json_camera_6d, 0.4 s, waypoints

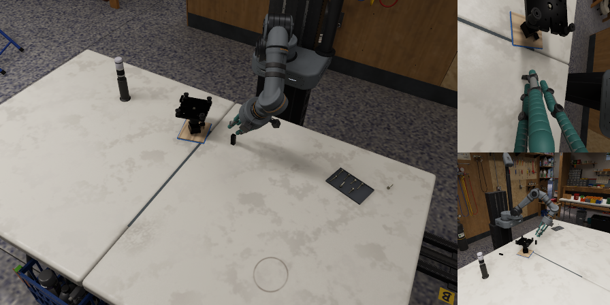R 28 -96 1498, -37 21 90, -42 -91 5, 29. Base. Camera 1098, 4 -71 -71
{"arm": {"position": [0.028, -0.096, 1.498], "rotation": [-0.831, 0.359, -0.424, -0.415, -0.908, 0.046], "gripper": 0.029}, "base": [0.000, 0.000, 0.000]}

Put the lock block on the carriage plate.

{"arm": {"position": [0.050, -0.063, 1.526], "rotation": [-0.564, 0.569, -0.598, -0.601, -0.780, -0.175], "gripper": 0.028}, "base": [0.000, 0.000, 0.000]}
